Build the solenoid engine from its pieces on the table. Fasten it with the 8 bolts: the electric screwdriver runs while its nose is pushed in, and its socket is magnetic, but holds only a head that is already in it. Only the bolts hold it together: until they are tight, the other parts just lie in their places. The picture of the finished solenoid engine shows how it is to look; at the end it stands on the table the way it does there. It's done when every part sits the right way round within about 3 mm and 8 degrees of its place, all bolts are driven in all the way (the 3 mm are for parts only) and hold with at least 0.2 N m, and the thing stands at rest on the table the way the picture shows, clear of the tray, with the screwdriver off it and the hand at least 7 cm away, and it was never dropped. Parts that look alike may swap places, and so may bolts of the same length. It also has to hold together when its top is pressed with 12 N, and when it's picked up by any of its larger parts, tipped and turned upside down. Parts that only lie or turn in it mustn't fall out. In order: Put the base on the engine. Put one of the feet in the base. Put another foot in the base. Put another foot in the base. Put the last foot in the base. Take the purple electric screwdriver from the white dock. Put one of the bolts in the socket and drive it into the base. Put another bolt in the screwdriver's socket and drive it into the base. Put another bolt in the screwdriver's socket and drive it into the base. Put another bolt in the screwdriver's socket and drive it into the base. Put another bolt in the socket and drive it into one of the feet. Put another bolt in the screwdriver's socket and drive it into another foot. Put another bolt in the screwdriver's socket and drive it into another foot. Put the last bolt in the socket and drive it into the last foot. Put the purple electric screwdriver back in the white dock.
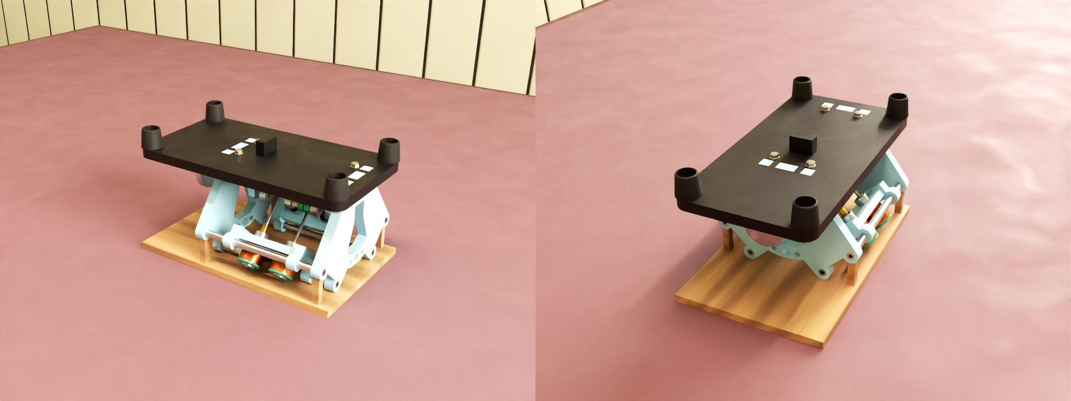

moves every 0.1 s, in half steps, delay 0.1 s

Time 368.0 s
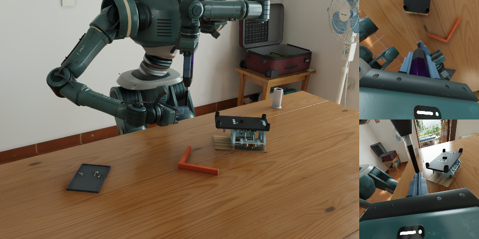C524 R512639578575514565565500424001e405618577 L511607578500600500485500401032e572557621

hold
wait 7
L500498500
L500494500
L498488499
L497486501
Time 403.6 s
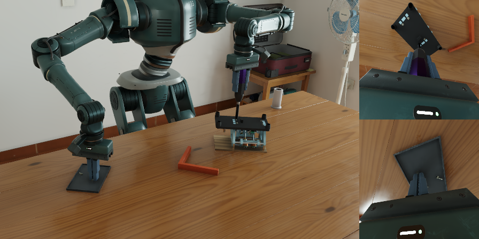C524 R441672512500600501402500520002e397590566 L557622585500600500418500443032e602569646

hold
hold
hold
L500510500
hold
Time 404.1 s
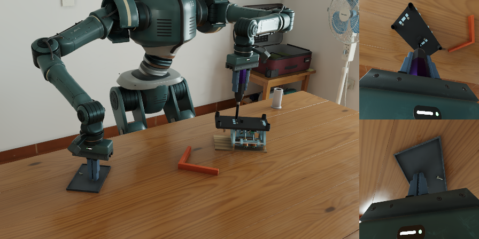C524 R441672512500600501402500520002e397590566 L557622585500600500418500443032e602570646

L500510500
hold
L500510500
hold
L500510500
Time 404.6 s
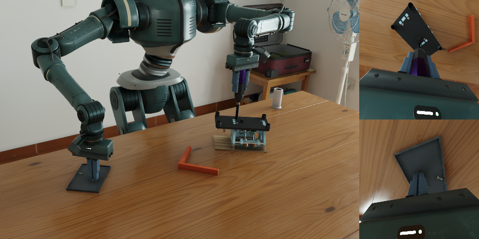C524 R441672512500600501402500520002e397590566 L557622585500600500418500443032e602570646

hold
L500510500
hold
L500512500
hold
